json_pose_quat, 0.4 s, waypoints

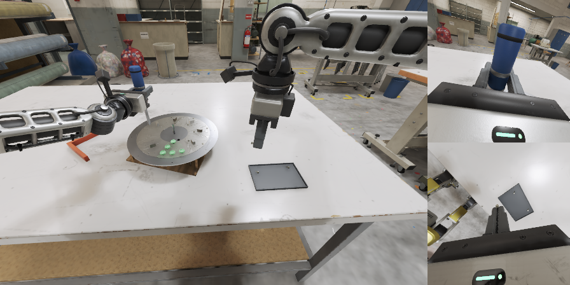R 417 -128 162, 0 0 -100, 92 -38 0, 2. L 710 192 181, 97 -25 0, -25 -97 0, 34. Base. Head -4 38. Camera 126 -6 394, 78 -6 -62, -7 -100 0
{"right": {"position": [0.417, -0.128, 0.162], "rotation": [0.001, -0.832, -0.555, -0.002], "gripper": 0.002}, "left": {"position": [0.710, 0.192, 0.181], "rotation": [0.090, 0.702, -0.090, 0.700], "gripper": 0.034}, "base": [0.000, 0.000, 0.000], "head": [-0.072, 0.665]}

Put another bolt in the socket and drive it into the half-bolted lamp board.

{"right": {"position": [0.416, -0.123, 0.168], "rotation": [0.001, -0.831, -0.556, -0.002], "gripper": 0.000}, "left": {"rotation": [0.095, 0.704, -0.087, 0.698], "gripper": 0.000}}
